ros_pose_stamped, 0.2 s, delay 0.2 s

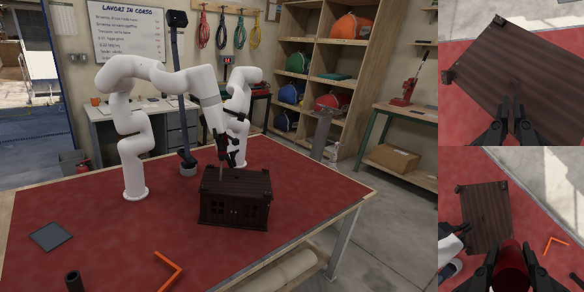R 460 -87 402, 23 22 -95, 70 -72 0, 36. L 357 46 232, 56 5 -83, -5 -99 -9, 7. Camera 1110 -556 762, -74 52 -42, 55 83 5
right_pose: {position: {x: 0.4598, y: -0.0872, z: 0.4020}, orientation: {x: -0.914, y: -0.371, z: -0.149, w: 0.061}}
right_gripper: {position: 0.0365}
left_pose: {position: {x: 0.3567, y: 0.0456, z: 0.2323}, orientation: {x: -0.955, y: 0.038, z: -0.291, w: 0.036}}
left_gripper: {position: 0.0071}

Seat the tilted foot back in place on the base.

right_pose: {position: {x: 0.4211, y: -0.1212, z: 0.3990}, orientation: {x: -0.915, y: -0.372, z: -0.146, w: 0.061}}
right_gripper: {position: 0.0267}
left_pose: {position: {x: 0.3732, y: 0.1030, z: 0.2354}, orientation: {x: -0.918, y: 0.301, z: -0.254, w: 0.039}}
left_gripper: {position: 0.0471}
